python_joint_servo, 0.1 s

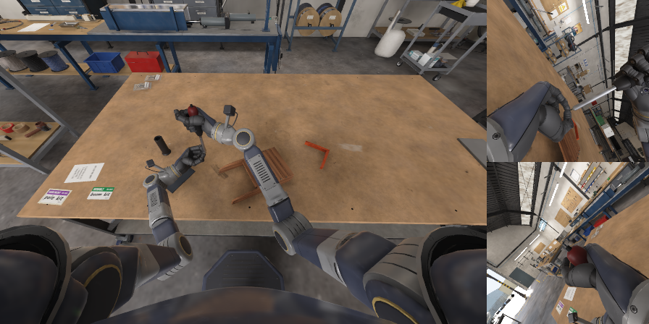R joints -29 32 -1 79 68 -40 28, 506 222 352, -23 97 1, 97 23 6, 0, tips 34 65 102, 20 39 67, 5 38 67, -10 33 63, -22 31 60. L joints 2 17 32 60 91 -85 -10, 520 152 167, 0 -98 19, -100 0 1, 0, tips 17 -41 106, 19 -53 108, 7 -45 63, -10 -43 56, -22 -42 51. Torso joints 609. Base. Head 0 55. Camera 106 1 699, 57 0 -82, 0 -100 0
right.servo_j([-0.500, 0.558, -0.023, 1.379, 1.183, -0.691, 0.495])
right.gripper.move(0.000)
right.move_thumb(0.034, 0.065, 0.102)
right.move_index(0.020, 0.039, 0.067)
right.move_middle(0.005, 0.038, 0.067)
right.move_ring(-0.010, 0.033, 0.063)
right.move_little(-0.022, 0.031, 0.060)
left.servo_j([0.029, 0.296, 0.560, 1.042, 1.592, -1.487, -0.169])
left.gripper.move(0.000)
left.move_thumb(0.017, -0.041, 0.106)
left.move_index(0.019, -0.053, 0.108)
left.move_middle(0.007, -0.045, 0.063)
left.move_ring(-0.010, -0.043, 0.056)
left.move_little(-0.022, -0.042, 0.051)
torso.move(0.609)
base.move(0.000, 0.000, 0.000)
head.move(-0.001, 0.958)

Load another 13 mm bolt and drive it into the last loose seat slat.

right.servo_j([-0.503, 0.553, -0.024, 1.369, 1.194, -0.684, 0.476])
right.move_thumb(0.033, 0.068, 0.100)
right.move_index(0.021, 0.046, 0.057)
right.move_middle(0.005, 0.044, 0.058)
right.move_ring(-0.011, 0.042, 0.055)
right.move_little(-0.023, 0.042, 0.048)
left.servo_j([0.028, 0.296, 0.559, 1.046, 1.596, -1.487, -0.169])
left.move_thumb(0.020, -0.057, 0.096)
left.move_index(0.022, -0.038, 0.098)
left.move_little(-0.021, -0.041, 0.051)
